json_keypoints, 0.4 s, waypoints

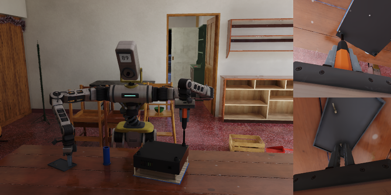R 429 -317 15, 0 0 -100, -98 -22 0, 11. L 358 352 278, 0 1 -100, 2 -100 -1, 27. Base. Camera 1741 262 702, -97 -9 -21, -9 100 -1
{"right": {"points": [428.8, -317.6, 135.1, 444.3, -313.7, 15.1, 414.0, -320.5, 15.0]}, "left": {"points": [358.1, 350.9, 398.3, 358.3, 328.6, 278.1, 357.4, 375.6, 278.5]}, "base": [0.0, 0.0, 0.000]}

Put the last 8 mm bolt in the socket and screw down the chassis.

{"right": {"points": [429.7, -316.7, 135.1, 439.3, -314.8, 15.1, 419.6, -319.2, 15.1]}, "left": {"points": [358.1, 351.0, 399.4, 358.2, 338.2, 279.3, 357.7, 365.7, 279.5]}, "base": [-0.2, 0.0, 0.000]}
